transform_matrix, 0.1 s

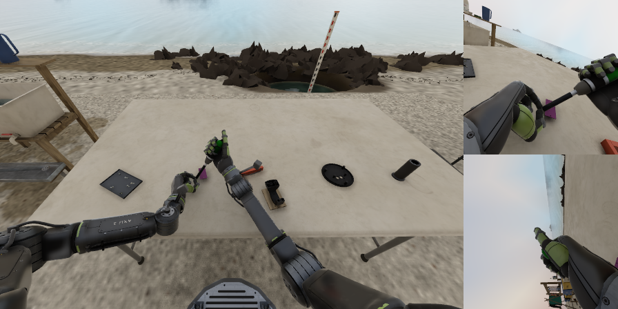R 567 95 202, 16 70 70, 96 4 -27, 0, tips 66 95 80, 22 45 82, 5 38 74, -11 36 71, -29 47 76. L 509 147 35, 64 -56 -53, -71 -68 -14, 0, tips 15 -41 105, 19 -53 107, 7 -45 63, -10 -43 56, -22 -41 51. Base. Head 0 45. Camera 104 2 587, 71 0 -71, 0 -100 0
right matrix: 0.215 0.963 0.163 0.567 -0.714 0.041 0.699 0.095 0.667 -0.267 0.696 0.202; gripper: 0.000; thumb: 0.066 0.095 0.080; index: 0.022 0.045 0.082; middle: 0.005 0.038 0.074; ring: -0.011 0.036 0.071; little: -0.029 0.047 0.076
left matrix: 0.279 -0.715 0.641 0.509 -0.468 -0.684 -0.559 0.147 0.838 -0.144 -0.526 0.035; gripper: 0.000; thumb: 0.015 -0.041 0.105; index: 0.019 -0.053 0.107; middle: 0.007 -0.045 0.063; ring: -0.010 -0.043 0.056; little: -0.022 -0.041 0.051
base: 0.000 0.000 0.000
head: 0.001 0.786

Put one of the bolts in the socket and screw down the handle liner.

right matrix: 0.219 0.961 0.171 0.569 -0.722 0.041 0.691 0.093 0.656 -0.275 0.703 0.202; thumb: 0.064 0.096 0.080; index: 0.022 0.045 0.080; middle: 0.005 0.038 0.072; ring: -0.011 0.036 0.069; little: -0.029 0.048 0.076
left matrix: 0.276 -0.716 0.641 0.511 -0.468 -0.683 -0.561 0.144 0.840 -0.145 -0.524 0.038; thumb: 0.019 -0.045 0.104; index: 0.020 -0.049 0.104; little: -0.021 -0.041 0.051
